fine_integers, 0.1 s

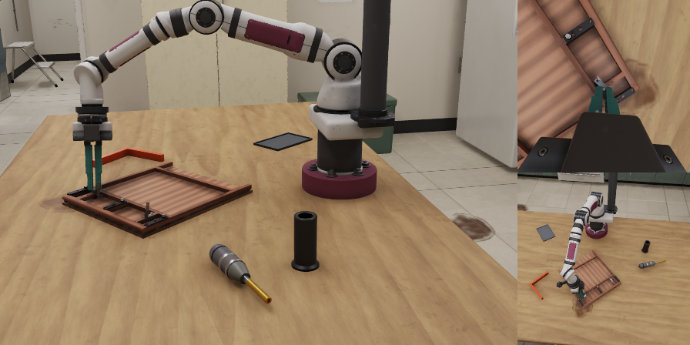R 549 -23 796, 5 22 -97, 100 4 6, 5. Camera 360 1285 1254, -13 -94 -33, -99 14 -2
54940,-2346,79610,-20796,-21806,-2955,480

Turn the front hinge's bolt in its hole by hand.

54827,-2153,78310,-20614,-21961,-2924,0
